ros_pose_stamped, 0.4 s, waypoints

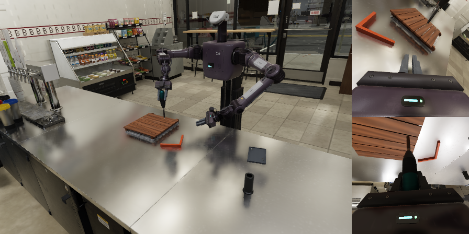R 606 -81 240, 49 29 -82, -50 87 1, 36. L 493 144 81, 46 -78 -43, -68 -62 39, 9. Base. Camera 1479 1051 751, -60 -68 -42, -73 68 -6
right_pose: {position: {x: 0.6065, y: -0.0806, z: 0.2395}, orientation: {x: -0.246, y: 0.922, z: 0.080, w: 0.289}}
right_gripper: {position: 0.0362}
left_pose: {position: {x: 0.4932, y: 0.1444, z: 0.0806}, orientation: {x: 0.809, y: -0.248, z: 0.394, w: 0.359}}
left_gripper: {position: 0.0088}
base: {forward: 0.0000, left: 0.0000, turn_left: 0.000}

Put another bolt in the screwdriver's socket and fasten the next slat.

right_pose: {position: {x: 0.6579, y: -0.1577, z: 0.2275}, orientation: {x: -0.246, y: 0.922, z: 0.078, w: 0.288}}
right_gripper: {position: 0.0264}
left_pose: {position: {x: 0.4752, y: 0.2363, z: 0.0673}, orientation: {x: 0.909, y: -0.097, z: 0.241, w: 0.326}}
left_gripper: {position: 0.0094}
base: {forward: -0.0001, left: 0.0000, turn_left: 0.000}
